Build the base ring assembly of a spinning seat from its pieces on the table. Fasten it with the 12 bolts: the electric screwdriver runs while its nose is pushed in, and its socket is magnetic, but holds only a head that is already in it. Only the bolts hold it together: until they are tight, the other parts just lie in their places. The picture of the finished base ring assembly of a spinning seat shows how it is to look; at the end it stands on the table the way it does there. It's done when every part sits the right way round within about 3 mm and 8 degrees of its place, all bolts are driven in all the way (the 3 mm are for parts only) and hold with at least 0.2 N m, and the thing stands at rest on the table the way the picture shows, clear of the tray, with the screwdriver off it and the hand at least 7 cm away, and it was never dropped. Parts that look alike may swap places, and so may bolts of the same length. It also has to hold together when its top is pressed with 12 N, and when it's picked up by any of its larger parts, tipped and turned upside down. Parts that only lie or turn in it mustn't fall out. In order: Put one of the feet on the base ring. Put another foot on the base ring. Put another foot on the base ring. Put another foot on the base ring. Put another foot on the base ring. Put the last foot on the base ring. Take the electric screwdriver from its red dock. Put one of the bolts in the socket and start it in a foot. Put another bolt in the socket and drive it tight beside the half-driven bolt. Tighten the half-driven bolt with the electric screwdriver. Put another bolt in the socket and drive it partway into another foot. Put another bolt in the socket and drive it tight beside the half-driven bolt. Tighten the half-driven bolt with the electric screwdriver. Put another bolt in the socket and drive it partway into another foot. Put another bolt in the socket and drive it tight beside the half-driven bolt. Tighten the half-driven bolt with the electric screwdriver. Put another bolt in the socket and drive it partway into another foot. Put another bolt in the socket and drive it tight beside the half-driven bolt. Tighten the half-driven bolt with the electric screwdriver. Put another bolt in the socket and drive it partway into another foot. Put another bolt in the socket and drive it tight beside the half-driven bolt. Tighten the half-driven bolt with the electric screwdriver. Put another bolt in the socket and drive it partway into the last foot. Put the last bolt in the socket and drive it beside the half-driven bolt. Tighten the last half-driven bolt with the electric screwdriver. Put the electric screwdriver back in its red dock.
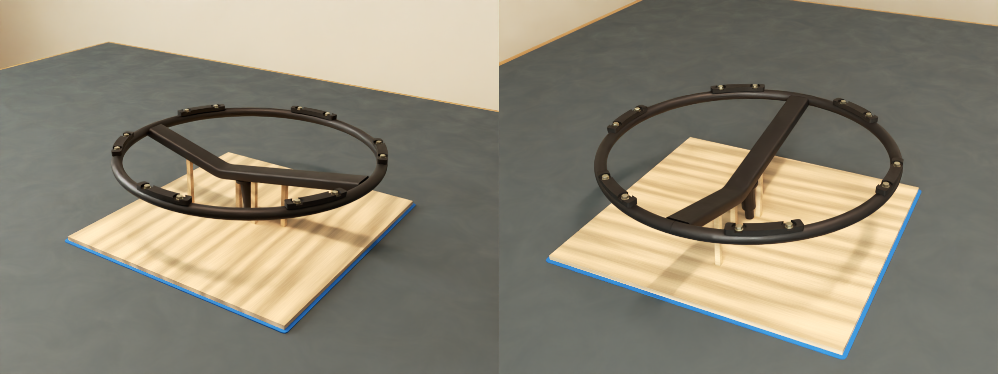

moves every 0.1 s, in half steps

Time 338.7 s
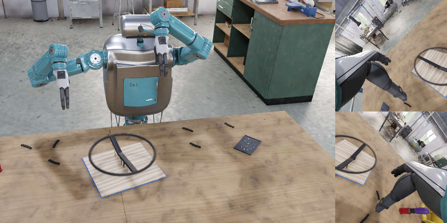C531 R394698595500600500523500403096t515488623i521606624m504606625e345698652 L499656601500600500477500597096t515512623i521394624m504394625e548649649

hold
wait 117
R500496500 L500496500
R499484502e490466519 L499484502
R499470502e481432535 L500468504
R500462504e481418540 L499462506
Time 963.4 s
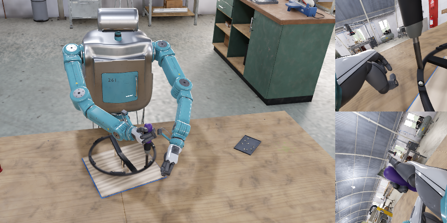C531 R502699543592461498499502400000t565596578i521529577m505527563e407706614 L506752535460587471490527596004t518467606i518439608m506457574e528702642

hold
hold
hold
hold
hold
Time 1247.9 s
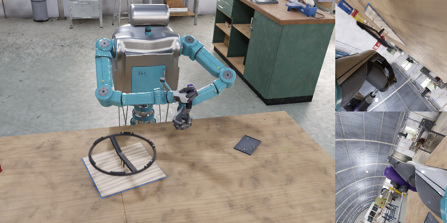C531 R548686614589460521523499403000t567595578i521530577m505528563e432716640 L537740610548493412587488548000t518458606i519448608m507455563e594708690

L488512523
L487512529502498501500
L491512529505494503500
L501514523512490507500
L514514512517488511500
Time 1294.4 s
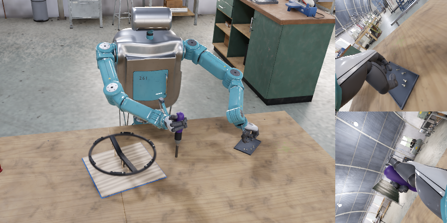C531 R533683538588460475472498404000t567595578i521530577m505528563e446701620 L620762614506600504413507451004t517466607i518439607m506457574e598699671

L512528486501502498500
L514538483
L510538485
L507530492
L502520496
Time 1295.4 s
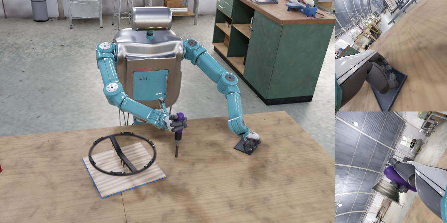C531 R533683538588460475472498404000t567595578i521530577m505528563e446701620 L623772610507600504413508452004t517466607i518439607m506457574e591704665

hold
hold
hold
hold
hold
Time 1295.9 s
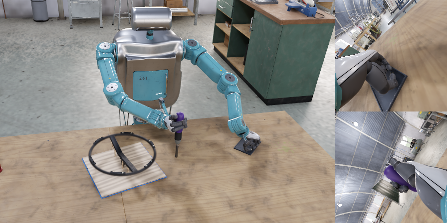C531 R533683538588460475472498404000t567595578i521530577m505528563e446701620 L623772610507600504413508452004t517466607i518439607m506457574e591704665

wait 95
L500502500
hold
L499502502
Lt500499500i500502501
L500504500t500498499i500501500
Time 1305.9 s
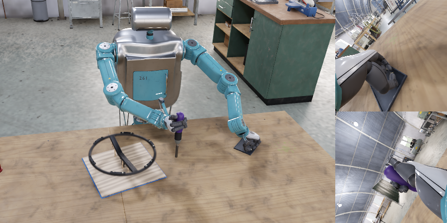C531 R533683538588460475472498404000t567595578i521530577m505528563e446701620 L623772610507600504413508452003t517466606i518439608m506457574e591704666

Lt500496499i500503499m500500497
Lt501496499i501503498
Lm500500497
Li500502499m500500497
Lt500499500m500500497
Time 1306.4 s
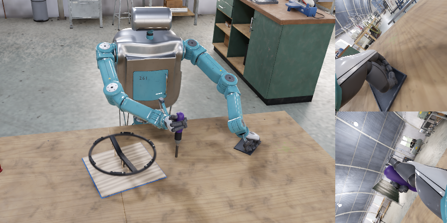C531 R533683538588460475472498404000t567595578i521530577m505528563e446701620 L623772610507600504413508452000t518461605i519443606m506457569e590704665

L500502500t500499500m500500497
Lt500498500i500501500m500500497
L500504500i500502500m500500497
Lm500500497
Lt500499500i500502500
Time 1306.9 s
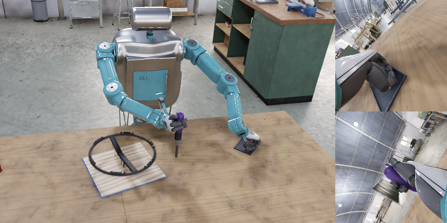C531 R533682538588460475472498404000t567595578i521530577m505528563e446701620 L623773610508600504413509452000t518459605i519444606m506457565e590704665

Lt500498500m500499498
Li500502500
Lm500499499
L500502500t500499499i501503499m500499499
hold
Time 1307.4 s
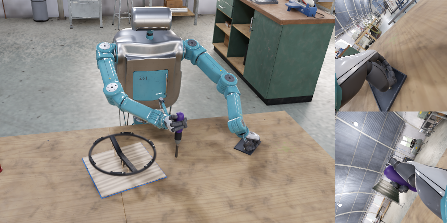C531 R533683538588460475472498404000t567595578i521530577m505528563e446701620 L623772610508600504413509452000t518458605i519445607m506455563e590704665

Lt500498499
L498504499
hold
L500504500500502500500
hold
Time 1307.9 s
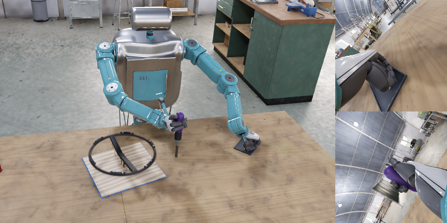C531 R533683538588460475472498404000t567595578i521530577m505528563e446701620 L623772610508600504413509452000t518458605i519445607m506455563e590704665

hold
Le474566515
hold
hold
L505502507
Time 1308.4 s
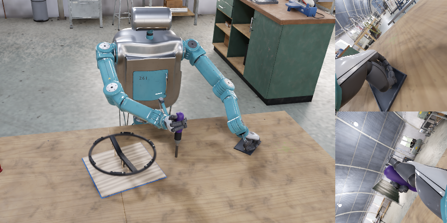C531 R533683538588460475472498404000t567595578i521530577m505528563e446700620 L623772610508600504413509452000t518458605i520445607m506455563e587712667

L502492501
L502478501
L500468500
L496466495499504502500
L488466493503510504500
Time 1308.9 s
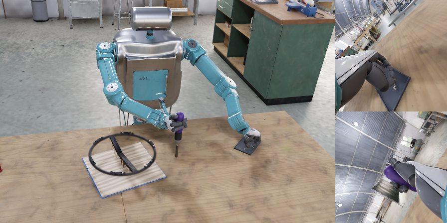C531 R533683538588460475472498404000t567595578i521530577m505528563e446700620 L622766610507600504411508454000t518458605i520445607m506455563e589711668

L481468490504518505500
L472474485504524505500
L463482480505530507500
L458484477506534510500
L458484477506536510500
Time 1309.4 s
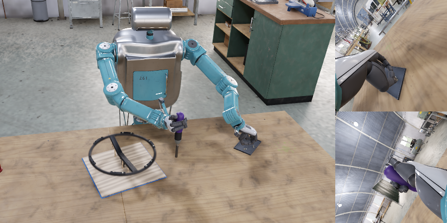C531 R533683538588460475472498404000t567595578i521530577m505528563e446700620 L613760605502600507402504479000t518458605i520445607m506455563e591709669

L457482479507536508500
L454482480505536507500
L453482481505536507500
L454484484505536507500e505490498
L454482484506536506500
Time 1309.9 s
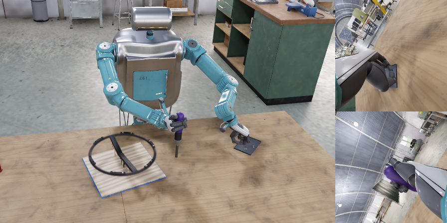C531 R533683538588460475472498404000t567595578i521530577m505528563e446700620 L601755600499599513401498513000t518458605i520445607m506455563e592708669

L454482484506536506500
L454482484504536505500
L453482486504536505500t501498499
L455480487504538505500
L455480487503538504500
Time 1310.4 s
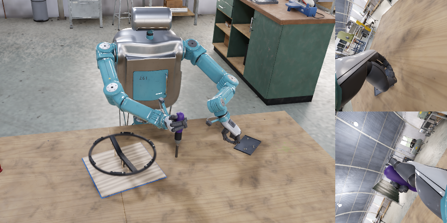C531 R533683538588460475472498404000t567595578i521530577m505528563e446700620 L589750596501599517411493545000t519458605i520445607m506455563e592706668

L454480489503536504500
L451480489501536503500
L450478487502536501500
L452478488500536500500e498486492
L449480489500538500500
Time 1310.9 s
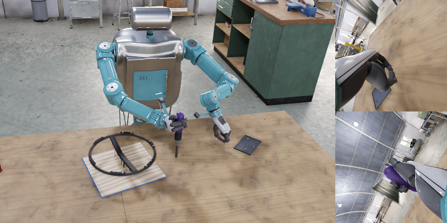C531 R533683538588460475471498404000t567595578i521530577m505528563e446700620 L576745592506598517431492572000t519458605i520445607m506455563e591704667

L450480491501538498500
L450480491499536497500
L452480492497536496500
L454482493497536496500
L456482492497536496500
